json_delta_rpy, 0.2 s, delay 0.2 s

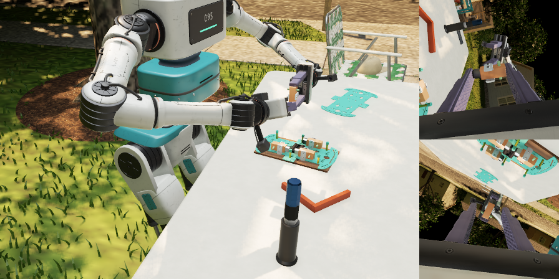R 412 -51 207, 6 95 -30, -93 -5 -35, 50. L 401 75 199, 7 -100 5, -6 5 100, 62. Base. Camera 742 -1046 658, -44 77 -47, 87 49 -1

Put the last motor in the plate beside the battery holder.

{"right": {"position": {"x": -2.9, "y": 7.6, "z": 0.3}, "rotation": {"roll": 3.9, "pitch": 5.8, "yaw": 1.4}}, "left": {"position": {"x": -0.8, "y": -0.2, "z": 0.2}, "grip": 0.40}}
